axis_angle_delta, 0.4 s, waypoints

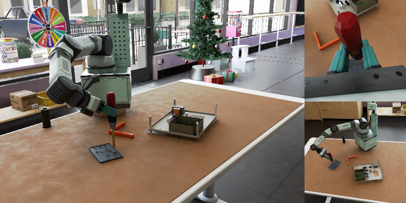R 548 62 194, -53 65 -55, 78 63 -1, 31. Camera 1654 178 572, -95 4 -30, 5 100 -2

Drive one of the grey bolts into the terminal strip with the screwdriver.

position: 0.0 -0.1 -2.5; rotation: 0.76 0.64 0.08 0.2; gripper: 0.0
